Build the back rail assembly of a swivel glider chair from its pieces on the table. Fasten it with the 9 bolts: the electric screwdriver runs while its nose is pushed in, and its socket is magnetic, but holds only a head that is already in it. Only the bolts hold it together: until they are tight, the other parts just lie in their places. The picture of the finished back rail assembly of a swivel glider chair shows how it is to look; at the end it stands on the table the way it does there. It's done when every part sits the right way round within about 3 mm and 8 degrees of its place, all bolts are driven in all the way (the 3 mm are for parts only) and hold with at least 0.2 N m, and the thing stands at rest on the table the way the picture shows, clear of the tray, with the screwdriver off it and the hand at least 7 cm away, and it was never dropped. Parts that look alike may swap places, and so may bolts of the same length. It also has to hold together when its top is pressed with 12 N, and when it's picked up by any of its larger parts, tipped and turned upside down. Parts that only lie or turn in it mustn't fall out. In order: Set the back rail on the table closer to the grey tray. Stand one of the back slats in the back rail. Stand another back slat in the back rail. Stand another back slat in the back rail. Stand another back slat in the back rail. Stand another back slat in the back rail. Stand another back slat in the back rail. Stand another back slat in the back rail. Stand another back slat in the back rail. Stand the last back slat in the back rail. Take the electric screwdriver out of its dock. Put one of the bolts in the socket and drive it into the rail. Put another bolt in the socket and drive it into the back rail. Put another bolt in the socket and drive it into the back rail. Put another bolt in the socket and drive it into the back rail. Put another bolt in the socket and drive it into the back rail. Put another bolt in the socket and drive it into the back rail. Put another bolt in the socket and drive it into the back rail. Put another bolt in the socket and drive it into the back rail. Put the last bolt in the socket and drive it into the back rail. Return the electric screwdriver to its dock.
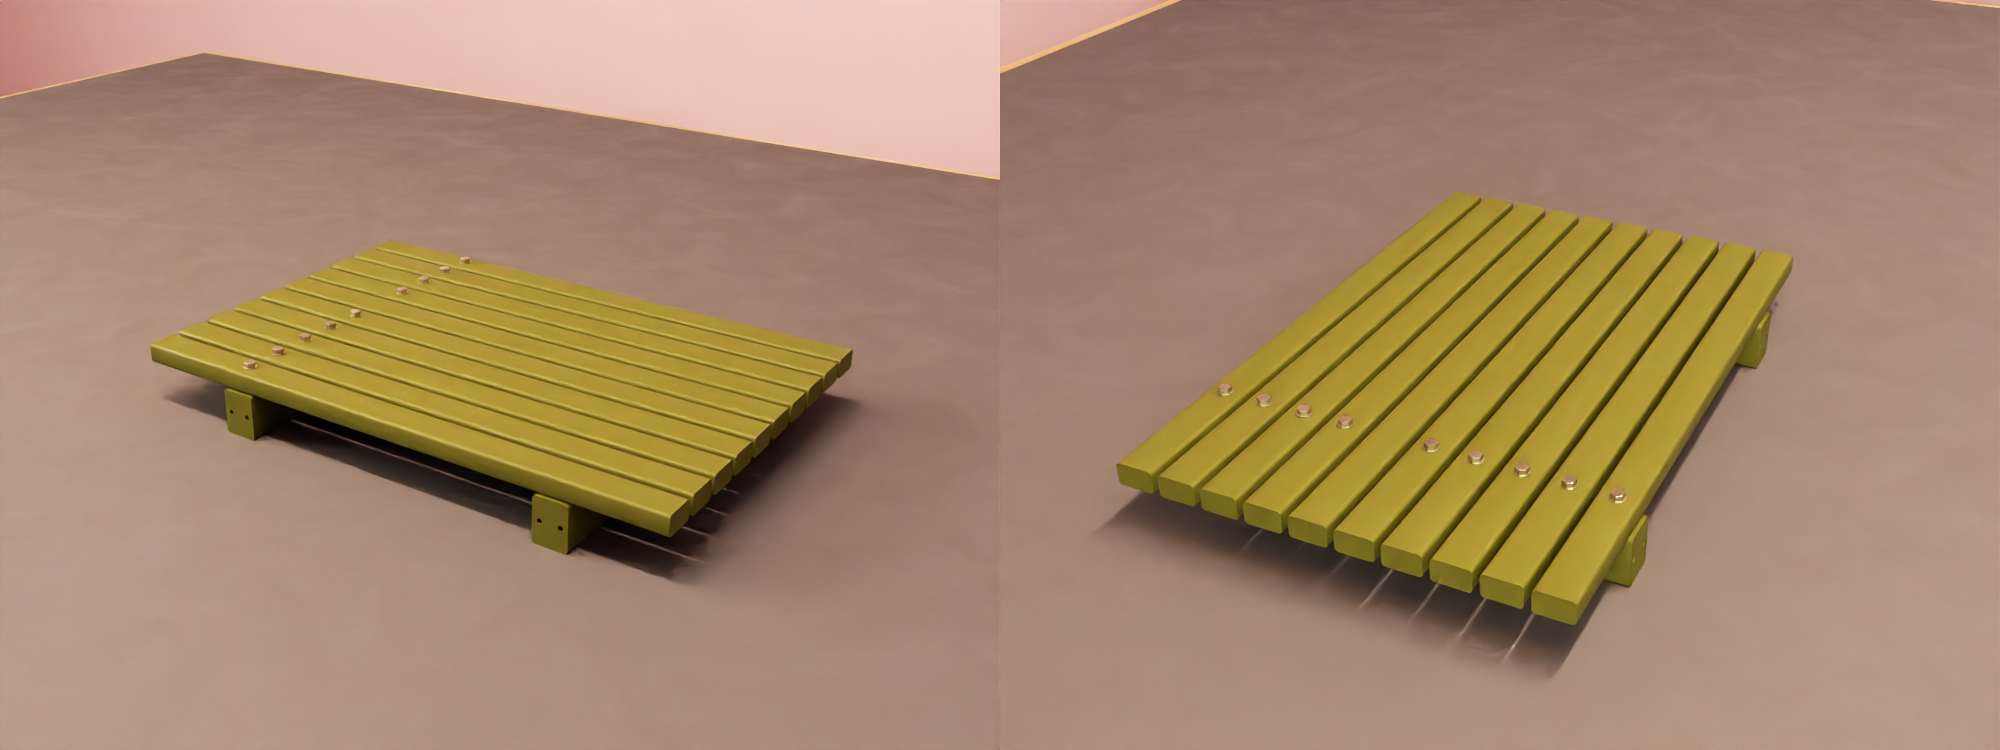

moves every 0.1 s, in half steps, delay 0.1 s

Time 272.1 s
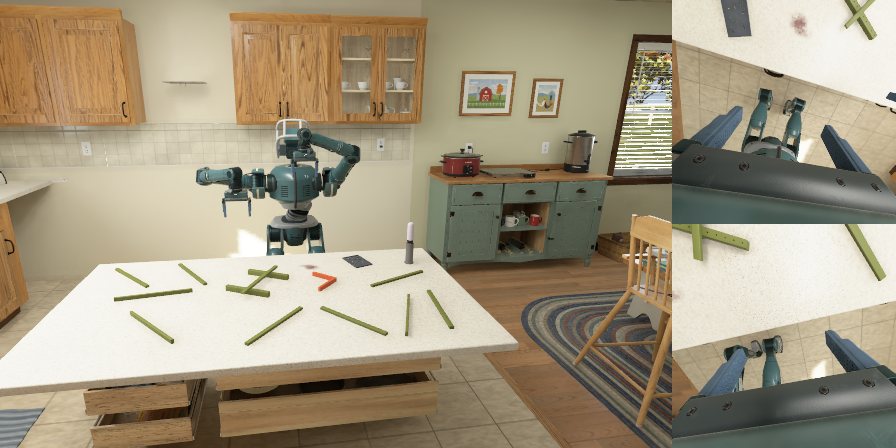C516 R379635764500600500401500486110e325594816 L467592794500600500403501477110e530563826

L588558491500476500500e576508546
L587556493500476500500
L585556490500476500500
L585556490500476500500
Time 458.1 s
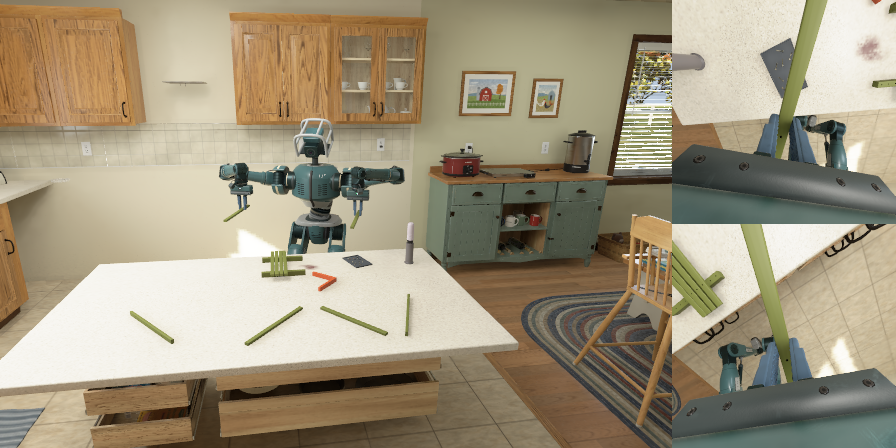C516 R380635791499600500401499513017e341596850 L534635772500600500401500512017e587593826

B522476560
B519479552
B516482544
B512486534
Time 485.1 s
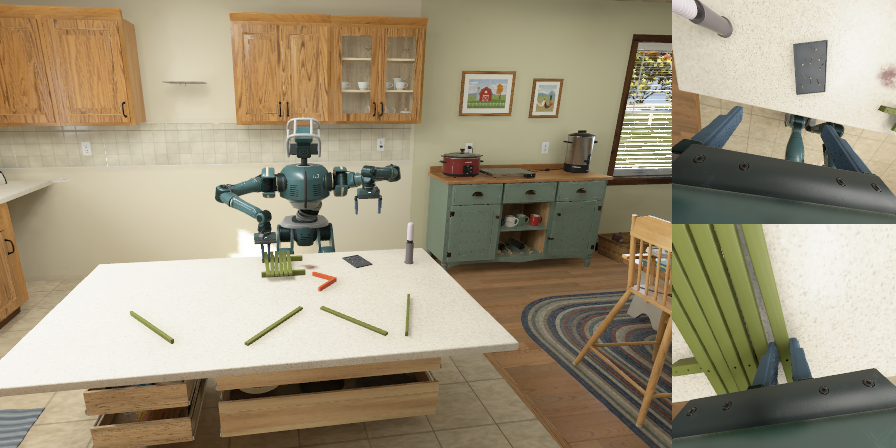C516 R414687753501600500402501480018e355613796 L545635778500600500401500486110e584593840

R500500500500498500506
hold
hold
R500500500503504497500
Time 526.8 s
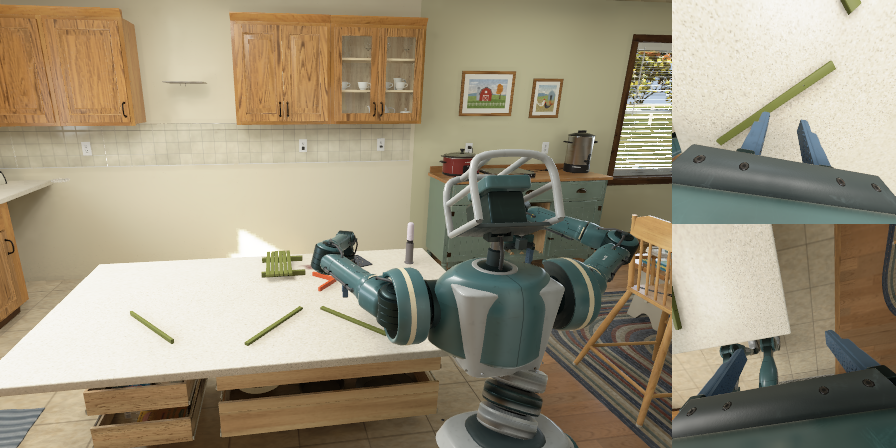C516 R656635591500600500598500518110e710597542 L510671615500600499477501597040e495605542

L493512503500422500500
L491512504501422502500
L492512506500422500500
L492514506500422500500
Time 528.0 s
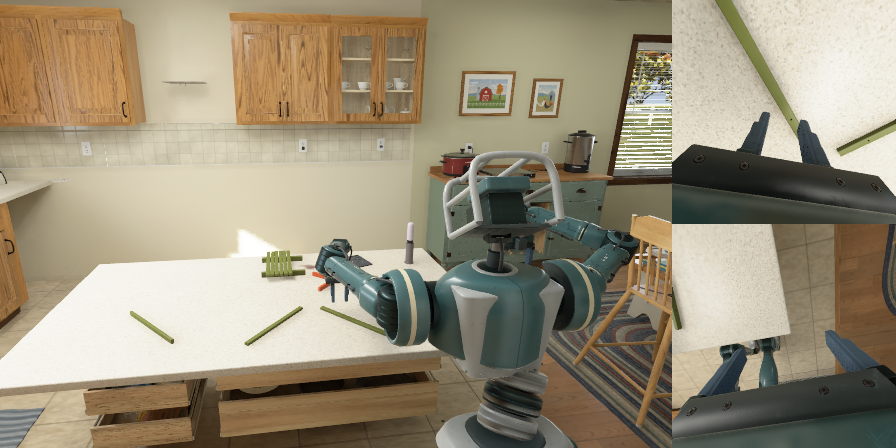C516 R656635591500600500598500518110e710597542 L505680617500600499404500471040e499610545

L495524504500426500500
L495532502500434500500
L495538502500450500500
L496540500500476500500
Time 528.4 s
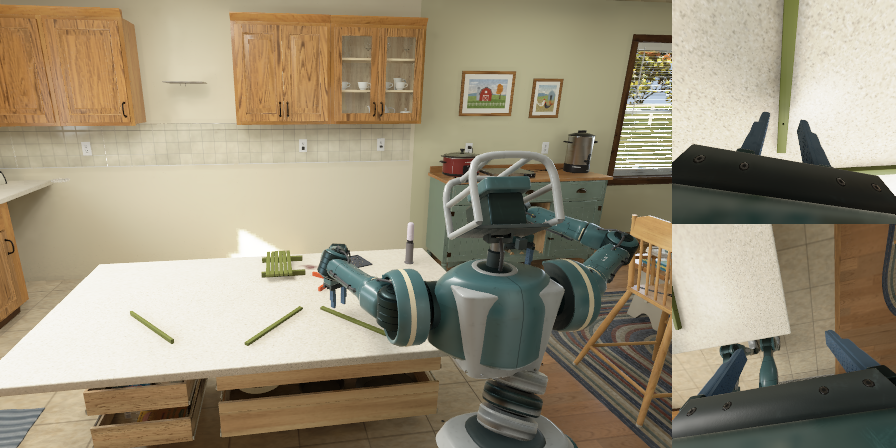C516 R656635591500600500598500518110e710597542 L504685618500600499431500428040e501613546

L500540500
L500530500501500502500
L500520500501500502460
hold
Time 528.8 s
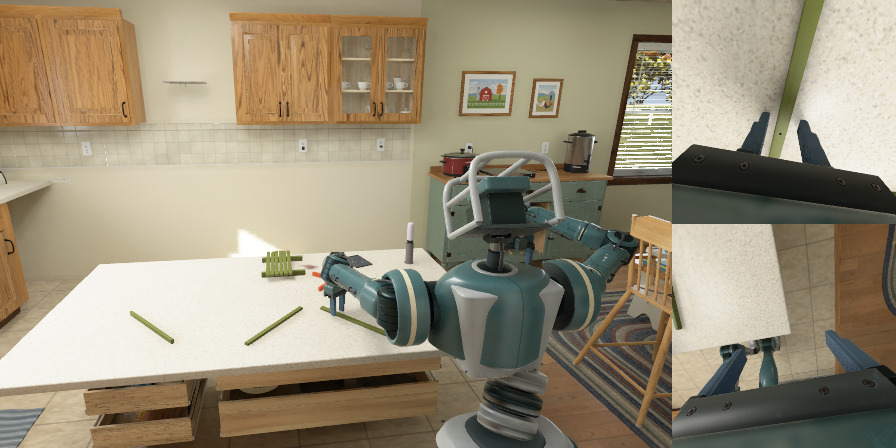C516 R656635591500600500598500518110e710597542 L504693618500600499436499424039e503617546

hold
hold
hold
hold
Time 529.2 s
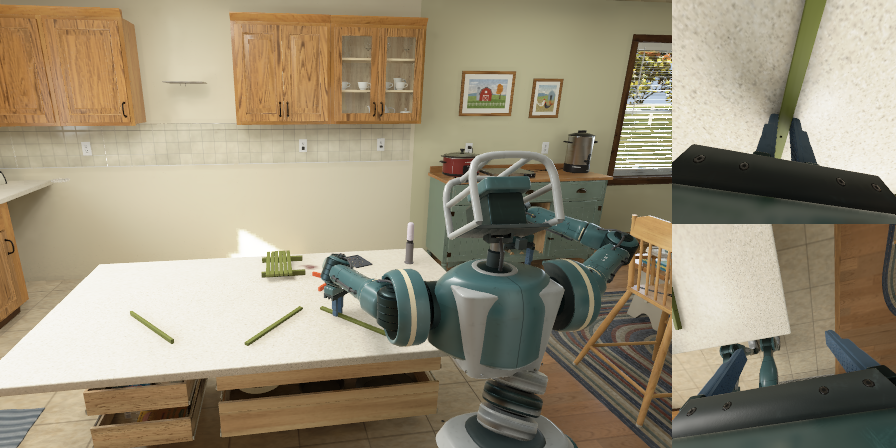C516 R656635591500600500598500518110e710597542 L504693618500600499436499424017e503617546

hold
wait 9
R496502502500500500460 L500496500
R485508505500502500460 L501482502
R469514510500504500460 L502466499500504500500
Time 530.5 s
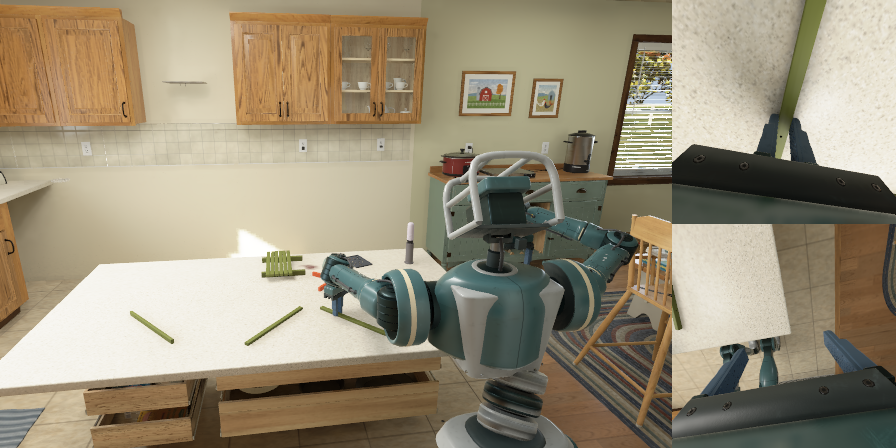C516 R654636592500600500598500517097e709597542 L504692618500600500435499424017e502617546

R446526520500506500460 L500448491499524498500
R425536528500510500460 L501436482499546498500
R411544532500512500461 L499442474499562498500
R405548533502512499500 L498454468500572500500
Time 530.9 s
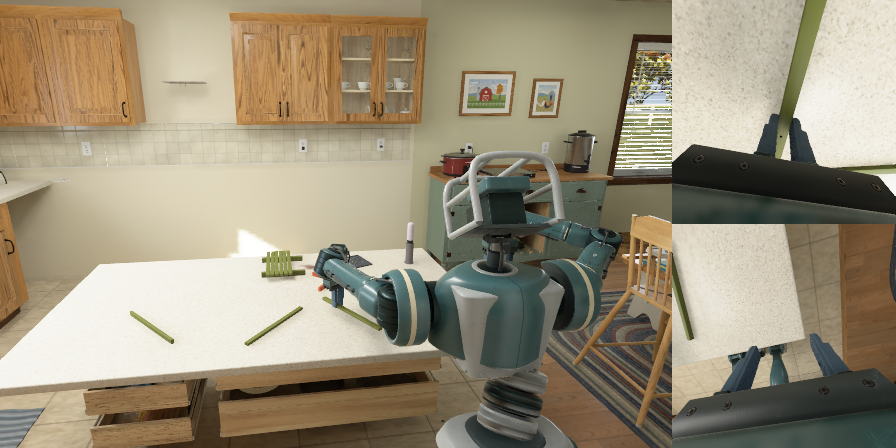C516 R637644598501600500600500510056e700598552 L504679614500600500412500452017e495609542

R406548530502512499500 L497460464500576500500
R407546527501512502500e427504547 L497462464499576498500
R408546529501512502500 L499466463497576499500
R407544532501512502500 L499468465498578501500
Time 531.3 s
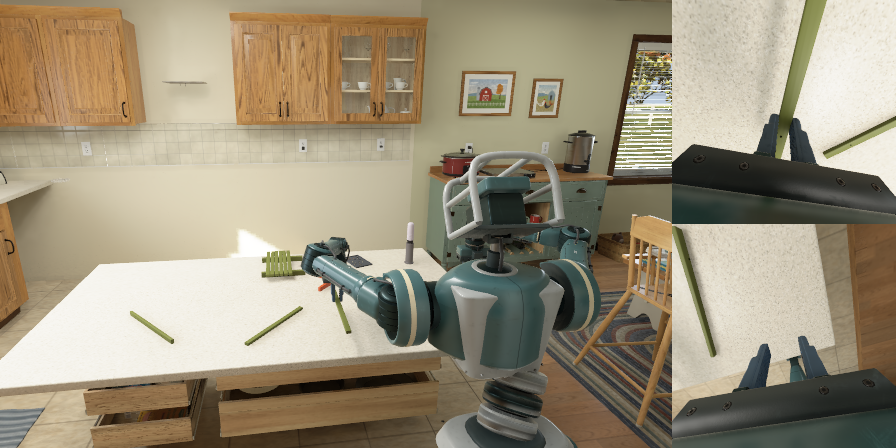C516 R620653603501600500600499502040e683599563 L503672607500600500400500499017e487604536

R408544533501512502500 L499468465500578500500
R405544533503512501500 L499466463499578498500e471478469
R403544529502512499500 L498466461499576498500
R404544526502512499500 L498466461498576501500
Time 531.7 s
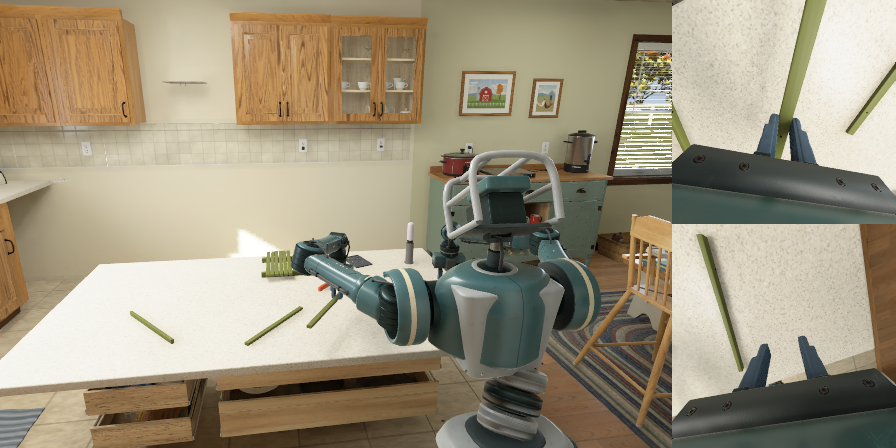C516 R600662610501600500600499493040e664603570 L503665600500600500416500554017e480599529

R409544526501512502500 L499468463498576501500
R414540528501512502500 L502466466500576500500
R415544530503512501500 L501466464500578500500
R420550528502510499500 L499464465498578501500
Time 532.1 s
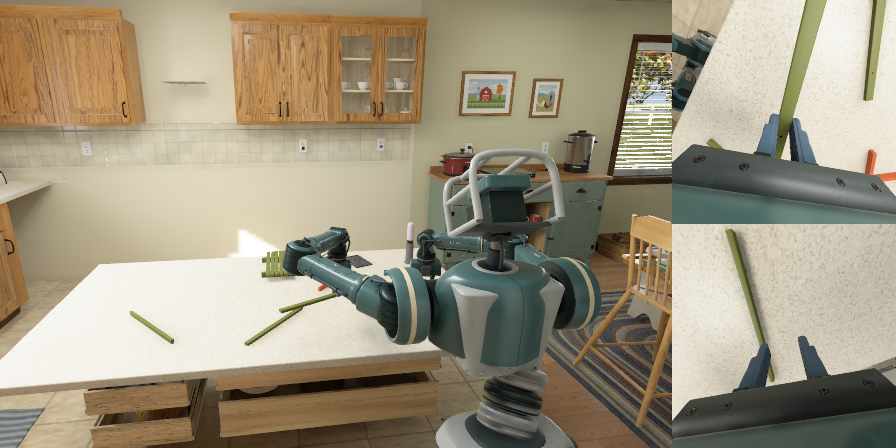C516 R581672615500600500599500484040e641609571 L503658592500600500458500591017e475597522

R443556520502506499500 L499466465498576501500
R469556510503504501500 L500468462498576501500e484488470
R489546505 L499468463500576500500
R499532503 L499468463499578498500
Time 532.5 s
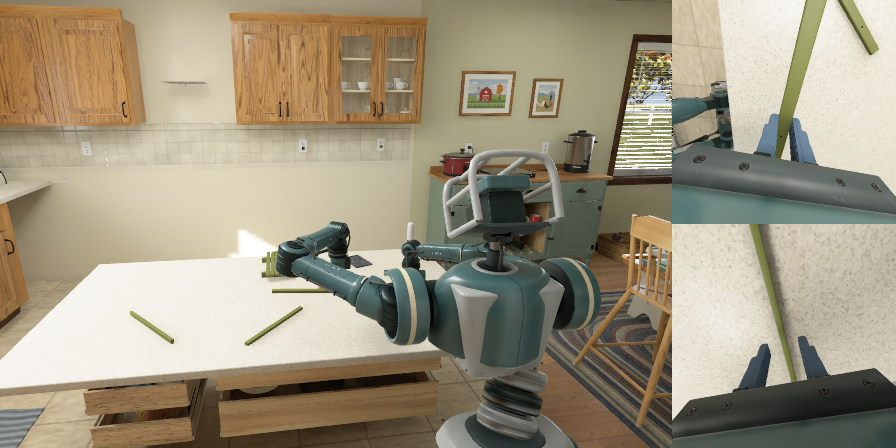C516 R573684618501600501598500481040e628617568 L503650583500600500521500598017e471596516

R501516502 L499468463497578499500
R502506499500500500500 L499466463498578501500
R502500499 L499466465500576500500
L499468465500576500500e490492474
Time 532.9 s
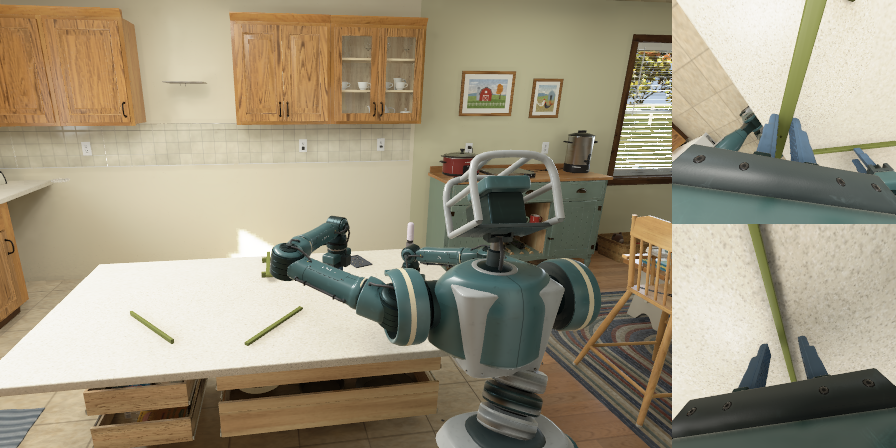C516 R573685618500600501598500481040e628618568 L503644576500600500565500576017e468595510

L498468466500576500500
L498468468500572500500
L498472472498562501500
L499478478498550501500
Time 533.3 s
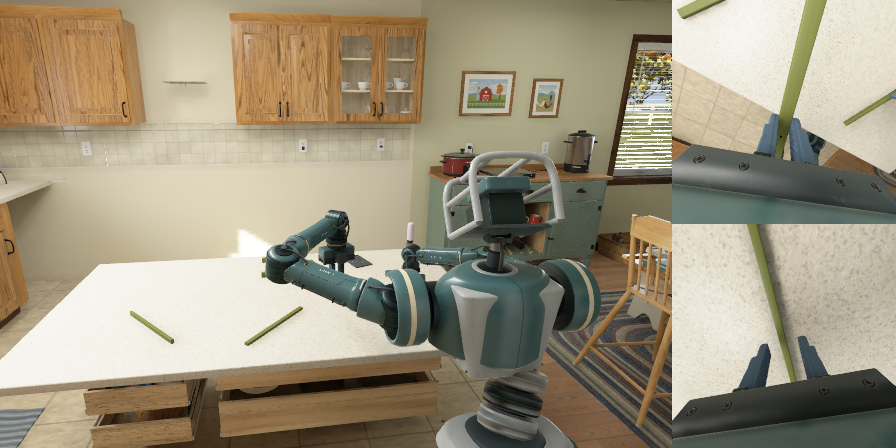C516 R573685618500600501598500481040e628618568 L502638569500600500594500534017e466595505

L500484485500536500500
L499490489500522500500
L500494496500510500500
hold
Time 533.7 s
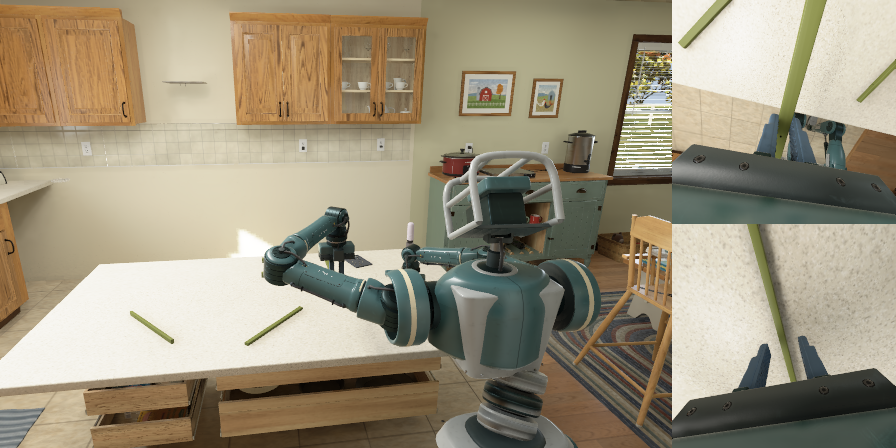C516 R573685618500600501598500481040e628618568 L502635567500600499599500515017e466595504

hold
L500500500
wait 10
R500504500
R498514501
R498526501
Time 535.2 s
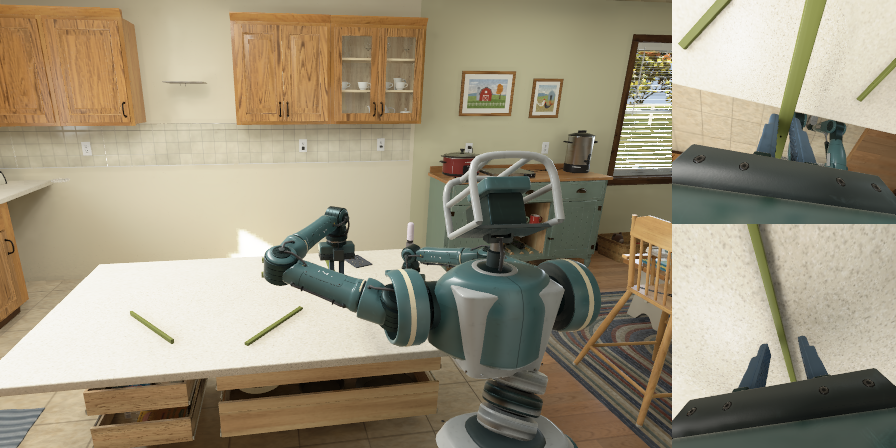C516 R573685618500600501598500481040e628619568 L502635567500600499599500515017e466595504

R498532501
R498532501
R497528499
R497522499
